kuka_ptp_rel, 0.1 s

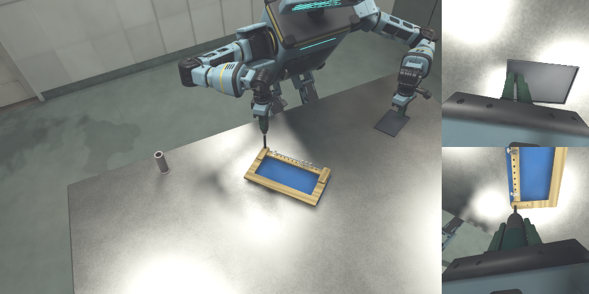R joints 150 76 -107 124 102 -95 -1, 404 -362 192, 1 0 -100, 75 -66 1, 36. L joints 85 54 -63 116 64 -94 75, 475 275 19, 11 4 -99, 33 -94 0, 8. Torso joints 349. Base. Camera 1320 -745 1197, -65 14 -75, 33 93 -12

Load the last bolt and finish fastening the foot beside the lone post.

R: GRIP(0.0)
L: PTP_REL {A1 -0.11, A2 -0.11, A3 -0.07, A4 -0.16, A5 -0.16, A6 0.12, A7 -0.04}
L: GRIP(8.8)
